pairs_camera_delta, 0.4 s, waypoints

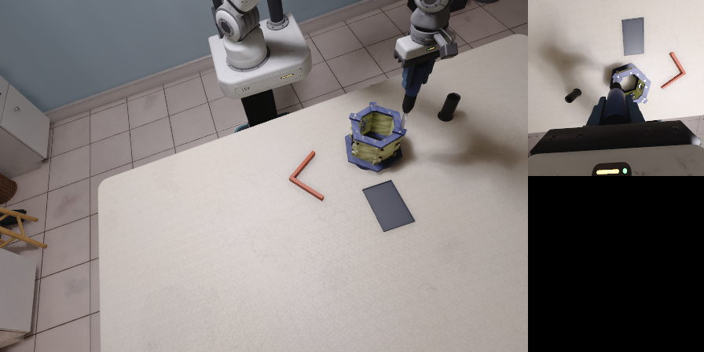R 367 -232 786, 18 53 83, -95 30 2, 34. Base. Camera 937, -17 -50 -85

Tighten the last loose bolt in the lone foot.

position x=+1 y=+3 z=+3 grip=-14 | base forward=+0 left=+0 turn_left=+0.0
